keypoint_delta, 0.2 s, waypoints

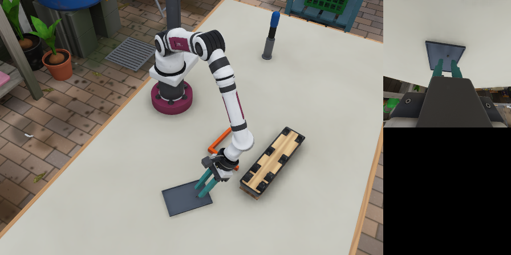R 34 966 522, -49 85 -20, 38 1 -92, 20. Camera 1764, 0 78 63, 100 -1 0

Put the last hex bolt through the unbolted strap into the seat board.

R526527512453459478453458478
